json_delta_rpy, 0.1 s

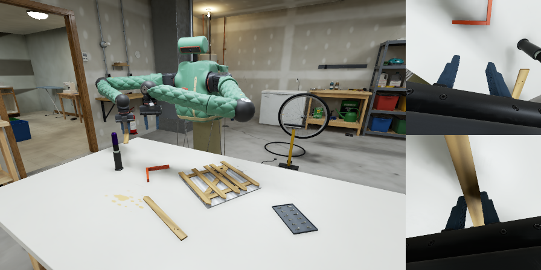R 588 -234 154, 0 0 -100, -75 66 0, 26. L 655 71 245, 0 0 -100, 57 -82 0, 46. Base. Camera 1441 839 539, -83 -47 -31, -49 87 0

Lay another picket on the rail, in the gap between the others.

{"right": {"position": {"x": -1.1, "y": 19.5, "z": 1.3}, "rotation": {"roll": 0.1, "pitch": -0.1, "yaw": 2.6}, "grip": 0.00}, "left": {"position": {"x": 5.4, "y": -9.9, "z": 1.7}, "rotation": {"roll": 0.0, "pitch": 0.0, "yaw": 5.5}}}
